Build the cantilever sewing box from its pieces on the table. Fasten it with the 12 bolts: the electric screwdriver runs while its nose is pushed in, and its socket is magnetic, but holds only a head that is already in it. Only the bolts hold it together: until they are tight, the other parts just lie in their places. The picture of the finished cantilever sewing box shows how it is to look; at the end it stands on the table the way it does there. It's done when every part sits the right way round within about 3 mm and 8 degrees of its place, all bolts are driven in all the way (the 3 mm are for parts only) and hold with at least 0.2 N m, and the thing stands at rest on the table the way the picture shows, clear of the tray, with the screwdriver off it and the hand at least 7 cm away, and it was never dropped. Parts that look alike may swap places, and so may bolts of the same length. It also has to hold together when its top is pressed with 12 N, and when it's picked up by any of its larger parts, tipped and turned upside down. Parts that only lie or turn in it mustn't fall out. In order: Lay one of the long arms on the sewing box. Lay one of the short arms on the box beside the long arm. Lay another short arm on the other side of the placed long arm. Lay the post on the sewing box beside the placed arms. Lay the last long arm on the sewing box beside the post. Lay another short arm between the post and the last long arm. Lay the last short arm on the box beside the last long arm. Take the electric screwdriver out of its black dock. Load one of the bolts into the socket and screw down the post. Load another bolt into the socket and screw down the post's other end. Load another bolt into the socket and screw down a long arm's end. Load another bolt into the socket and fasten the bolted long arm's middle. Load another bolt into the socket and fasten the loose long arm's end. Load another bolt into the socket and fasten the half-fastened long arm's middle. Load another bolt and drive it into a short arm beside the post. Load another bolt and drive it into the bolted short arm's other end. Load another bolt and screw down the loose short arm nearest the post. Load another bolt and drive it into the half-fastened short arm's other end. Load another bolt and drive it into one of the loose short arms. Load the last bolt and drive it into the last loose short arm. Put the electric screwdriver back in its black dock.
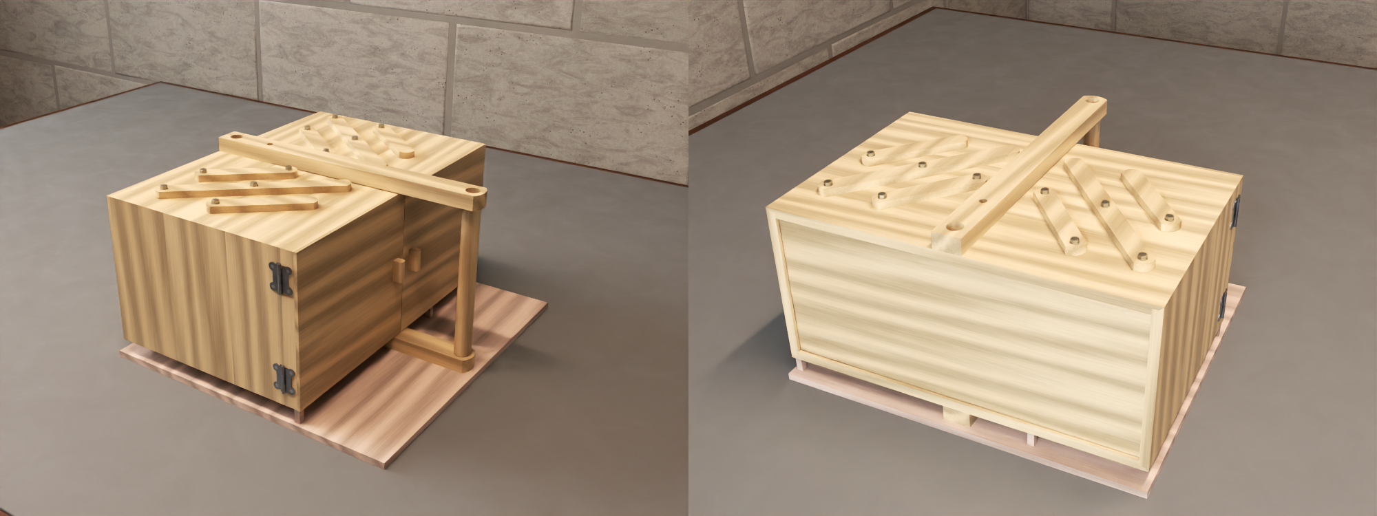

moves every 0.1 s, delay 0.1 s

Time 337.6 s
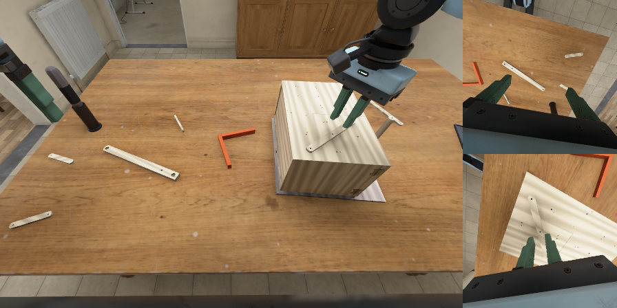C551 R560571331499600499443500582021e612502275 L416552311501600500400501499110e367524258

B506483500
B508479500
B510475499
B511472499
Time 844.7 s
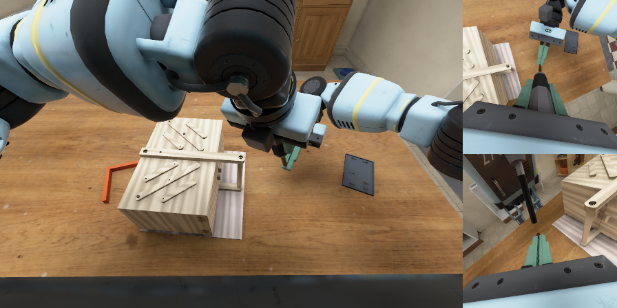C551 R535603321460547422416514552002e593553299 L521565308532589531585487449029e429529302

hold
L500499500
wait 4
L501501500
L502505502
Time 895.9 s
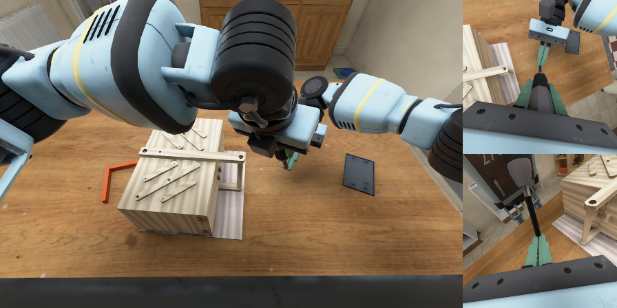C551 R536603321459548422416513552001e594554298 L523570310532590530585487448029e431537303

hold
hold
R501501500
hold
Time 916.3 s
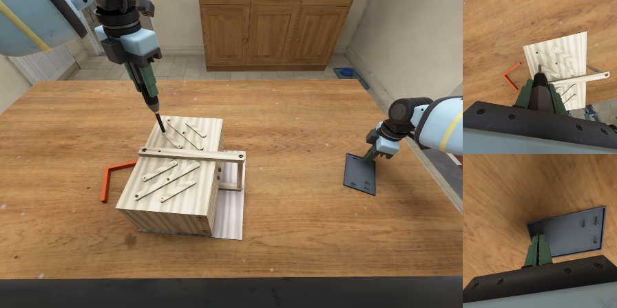C551 R620637354500600500460500409002e620554282 L451566350499600501587501450029e402530295

hold
L500507500
hold
hold
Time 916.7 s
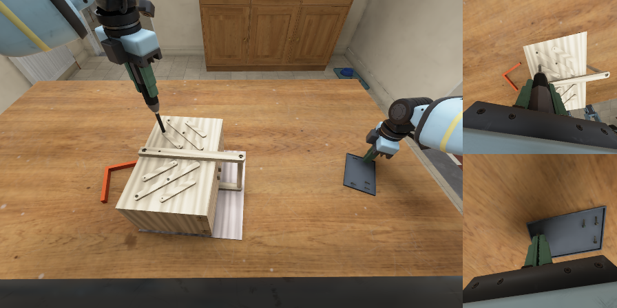C551 R620637354500600500460500409002e620554282 L451567350499600501587501450029e402530295

hold
hold
L500507501
hold
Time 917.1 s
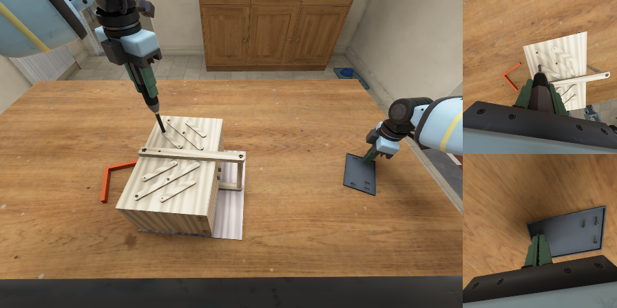C551 R620637354500600500460500409002e620554282 L451567350500600501587501450029e402530295

hold
hold
hold
hold
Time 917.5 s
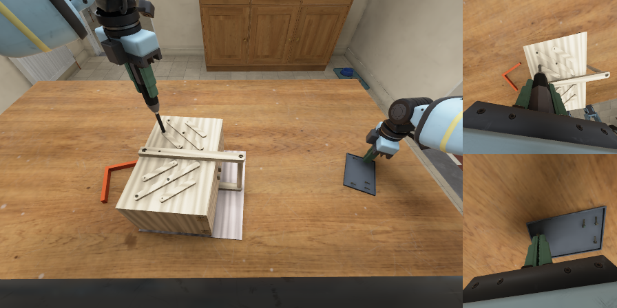C551 R620637354500600500460500409002e620554282 L451567350500600501587501450029e402530295

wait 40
R500497501
R499492501499501500500
R496486499498503500500
R491483496497505499500
R486485493494508497500
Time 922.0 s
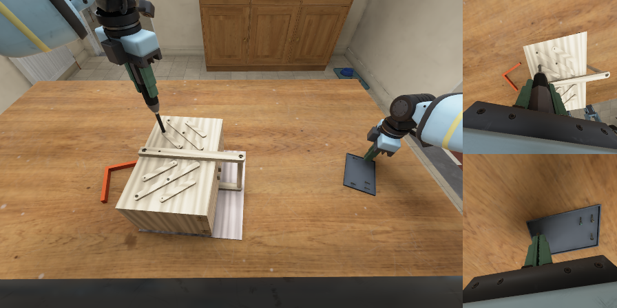C551 R619634354500600499458499409002e621553282 L451567350499600501587501450029e402530295

R479488492492511496500
R475491491490513496500
R475491489489514496500
R475492489489515496500 L500503501
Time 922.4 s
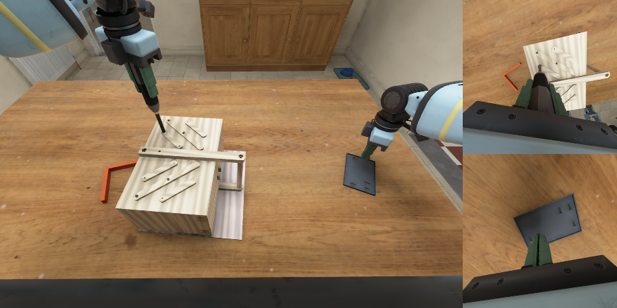C551 R611628350504599488444492417002e619549284 L451567350500600501587501450029e402530295

R475493489489515495500e485495512 L500498501
R474492489490514495500 L500490501e501491499
R473491488490514496500 L500482500e502482497
R474490487490515496500 L504474497501500499500
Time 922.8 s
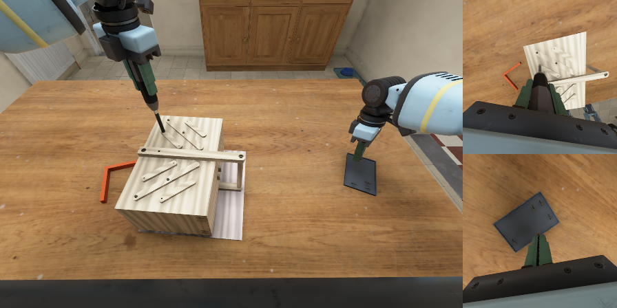C551 R600624344507596472427485433002e613547288 L451565350500600500587500450029e402528294

R474489488490515496500 L511475493502500498500
R474494486489514496500 L520489486502500498500
R474489489489514496500 L529492481504500496500
R474489489489515496500 L536497476505500495500
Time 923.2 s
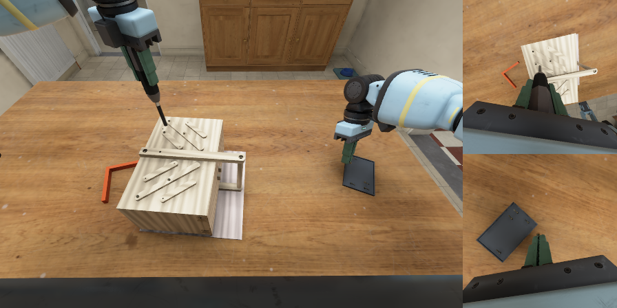C551 R589621340505590456413482453002e607548293 L455558348502600503587500450029e403524294

R475491489490515496500 L539499473505500494500e500498500
R474491489490514496500 L539499472504500494500
R473491489490514496500 L537498471504500494500
R473490490490514496500 L538497472505500494500
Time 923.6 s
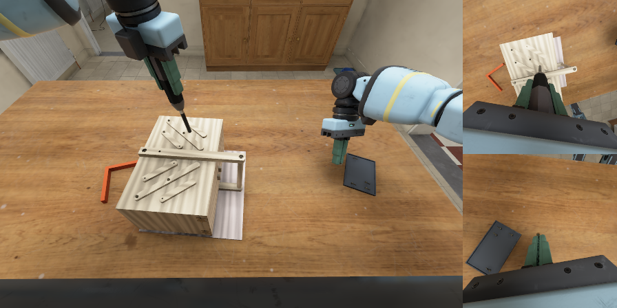C551 R578616335499582442404482476002e601549296 L471556337510599510587497450029e403523293

R473491490489515496500 L540500473505500494500
R473492490489515496500e488501505 L541501474505500494500
R473493489490515495500 L540501474505500494500
R473491489490514495500 L539501473505500494500
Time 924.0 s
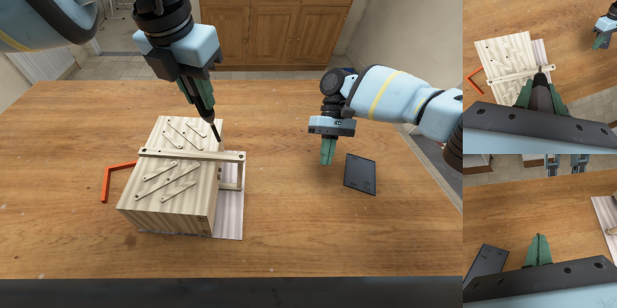C551 R566612331490572432401487500002e596550298 L489556325518597518586493450029e407522295

R472490489490514496500 L539501473505500494500e520493505
R472490489490515496500 L539501473505500494500
R472490490490515496500 L538501474505500494500
R472491490489515496500 L534504478504500495500
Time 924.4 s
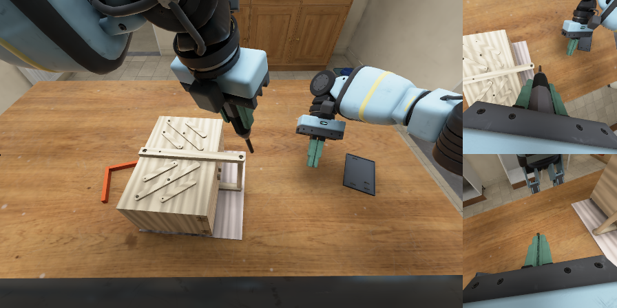C551 R555609327481564425402495520002e593551299 L503557315525594525586490450029e416520298

R472490491490515496500 L530504484503500496500
R474490491490514496500 L522507491502500497500
R475491491491513497500 L515511497
R480493494493511497500 L508511502
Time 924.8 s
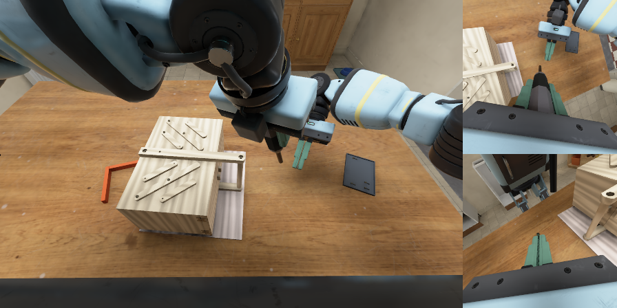C551 R543605323469554422409506541002e593552299 L518559307531590530585487449029e426520300

R486495496495507498500 L504509502
R493498498497504499500 L501505502
hold
R500500500 L500499500501500500500
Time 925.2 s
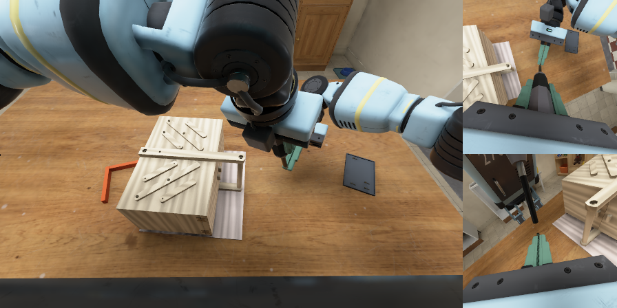C551 R536602320460548422416514552002e594553298 L521564307532590530585487449029e428523301

hold
hold
hold
hold
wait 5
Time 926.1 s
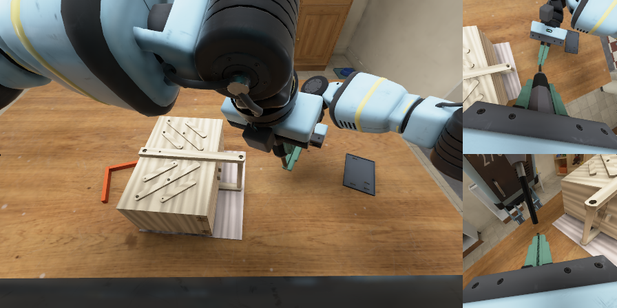C551 R536602320459548422416514552002e594553298 L521564308532590531585487449029e428523301

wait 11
L501502501
L503505502
L504506502
L503506502
L502504501
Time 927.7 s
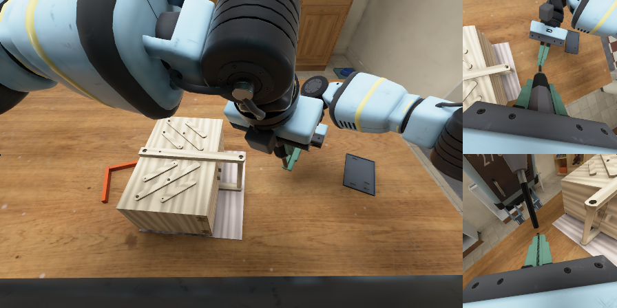C551 R536602320459548422416514552002e594553298 L522566308532590531585487449029e429524301

R500499500 L501502500
hold
L500500500
hold
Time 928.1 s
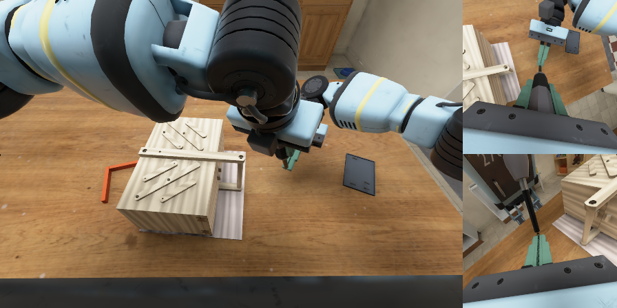C551 R536602320459548422416514552002e594553298 L523568309532590531585487449029e429525301

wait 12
L500500500
L501502501
L502503502
L502504502
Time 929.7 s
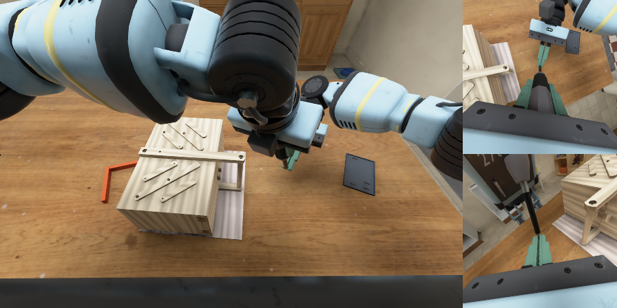C551 R536602320459548422416514552002e594553298 L523568309532590531585487449029e430525302

L502504501
hold
L501503501
hold
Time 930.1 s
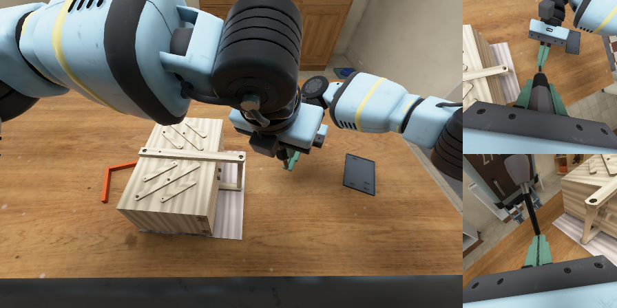C551 R536603320460548422416514553002e594553298 L524569309532590531585487449029e430526302

hold
L501503501
hold
L501503501
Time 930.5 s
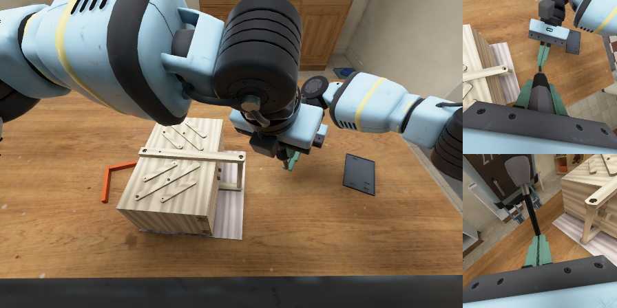C551 R536603320460548422416514553002e594553298 L524570310532590530585487449029e430526302

hold
L501503501
L501504501
hold
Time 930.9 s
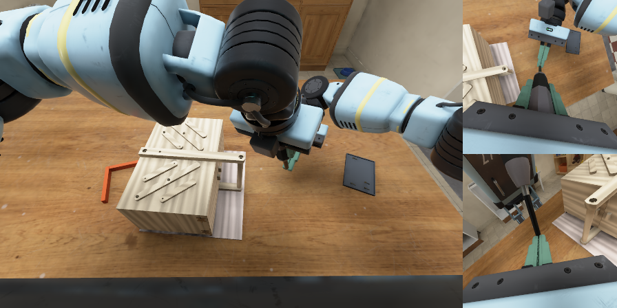C551 R536603320460549422416514553001e595553298 L524570310532590530585487449029e430526302

hold
hold
L501503501
L501504501
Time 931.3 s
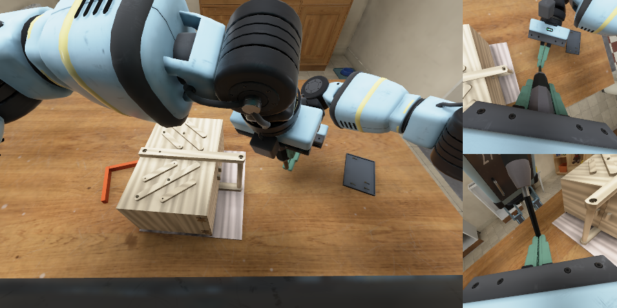C551 R536603320460548422416514553001e595553298 L524570310532590531585487449029e430526302

L500502500
L499499499
L499498499
hold
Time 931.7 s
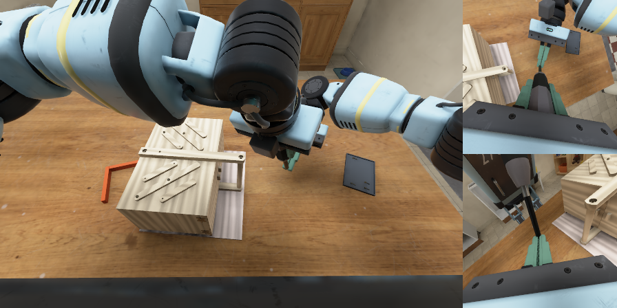C551 R536602320460548422416514553001e595553298 L524570310532590531585487449029e430526302

hold
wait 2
Le505538506
Re500497501
L500502501
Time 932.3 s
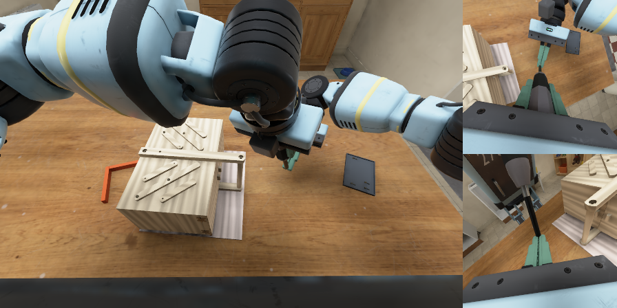C551 R536602320460548422416514552001e594553299 L524569309532590531585488449029e431531303

hold
hold
hold
hold
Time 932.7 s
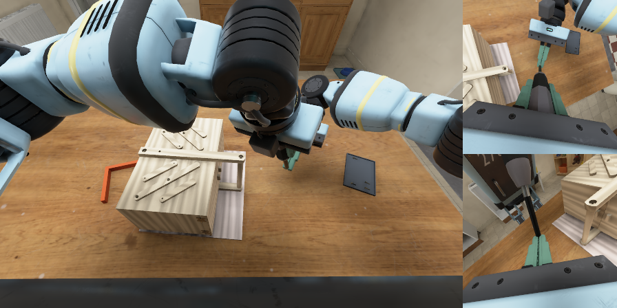C551 R536602320460548422416514552001e594552298 L524569309532590531585487449029e431535303

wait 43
R500499500500500501517
R499499499
hold
hold
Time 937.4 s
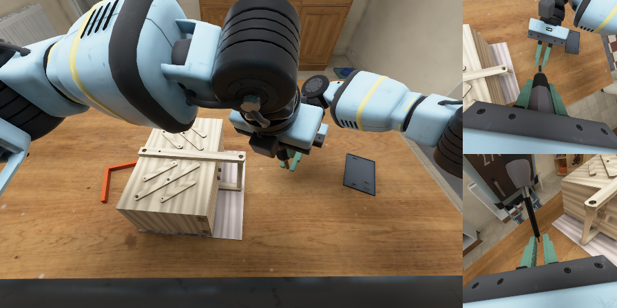C551 R536601320459548422416513552018e595552298 L524570309532590530585487449029e431535303

R501501500
hold
hold
L499497499
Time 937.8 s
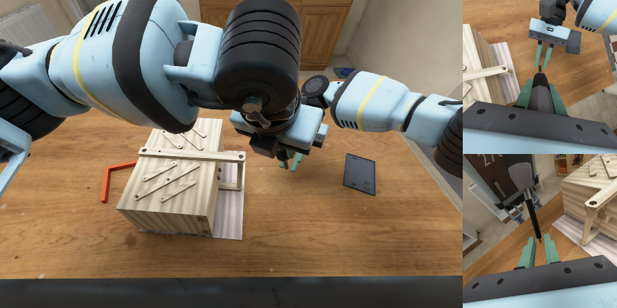C551 R536602320459548422416513552018e595552298 L524570309532590531585487449029e432535303

R501500501 L499495499
R502498503 L497491497
R504496506 L495486496
R505494509 L492483495
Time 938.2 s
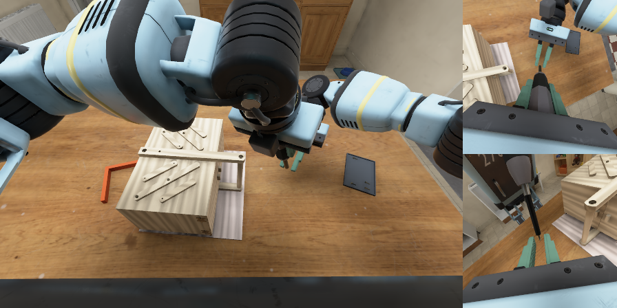C551 R536601320459548422416513552018e595552298 L523568309532590531585487449029e431534303

R506493511500500499500 L491483496499500500500
R509494511501502498500 L485485501498500501500
R513497509502505496503 L476486508497500503500
R519502506502508493500 L468489515496500505500
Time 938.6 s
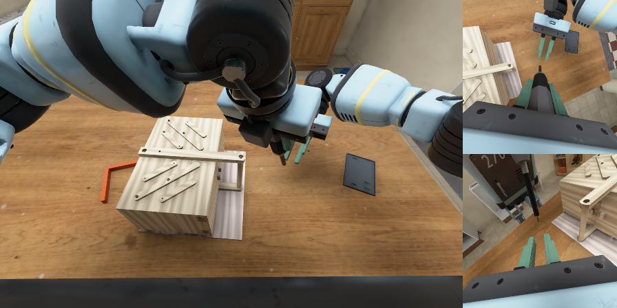C551 R538599324459548422416514553018e593551299 L520562307532590530585487449029e428531302

R523507504503511491496 L462490520494500507500
R525511503504513490500e527490488 L458492523493500508500
R526512502505513489496 L456493524493500508500
R527512502505513488500 L454493524494500507500
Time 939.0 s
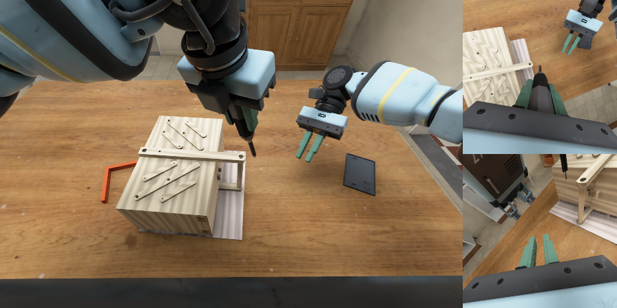C551 R548602327454557432428521566015e602548296 L503557316522595521586491450029e418530300

R527513502504514488500 L454492523493500507500e479493492
R527512503504514489500 L455491523493500508500e482485491
R528512502505514489500 L455491524493500508500e484477489
R528513501505514488500 L458494524494500508500e488479490
